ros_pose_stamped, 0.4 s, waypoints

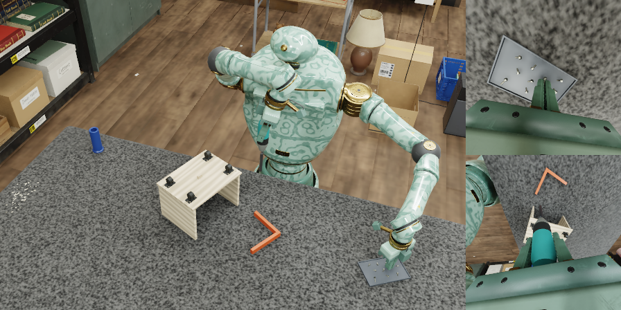R 492 -11 1169, 4 -26 -97, 99 17 0, 37. L 542 477 778, 0 0 -100, -77 64 0, 2. Base. Camera 1602 268 2087, -71 -24 -66, -33 94 2
right_pose: {position: {x: 0.4916, y: -0.0109, z: 1.1688}, orientation: {x: 0.638, y: 0.758, z: -0.085, w: 0.101}}
right_gripper: {position: 0.0369}
left_pose: {position: {x: 0.5424, y: 0.4773, z: 0.7782}, orientation: {x: 0.426, y: -0.905, z: -0.001, w: 0.001}}
left_gripper: {position: 0.0019}
base: {forward: 0.0000, left: 0.0000, turn_left: 0.000}

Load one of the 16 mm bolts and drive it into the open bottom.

right_pose: {position: {x: 0.4910, y: -0.0110, z: 1.1701}, orientation: {x: 0.638, y: 0.758, z: -0.085, w: 0.101}}
right_gripper: {position: 0.0000}
left_pose: {position: {x: 0.5423, y: 0.4771, z: 0.8336}, orientation: {x: 0.426, y: -0.905, z: -0.001, w: 0.001}}
left_gripper: {position: 0.0002}
base: {forward: 0.0002, left: 0.0002, turn_left: 0.000}
